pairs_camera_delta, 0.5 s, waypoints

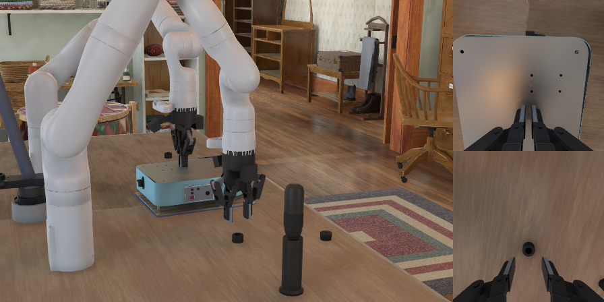R 27 136 1513, -1 97 24, 86 -12 50, 42. L -119 22 1812, -1 97 23, -43 -21 88, 8. Camera 565, 1 -97 -24

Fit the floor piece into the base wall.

R: position x=+0 y=+0 z=+0 | L: position x=-1 y=-1 z=+3 rotation rx=-0.1 ry=+2.8 rz=+0.5 grip=-8
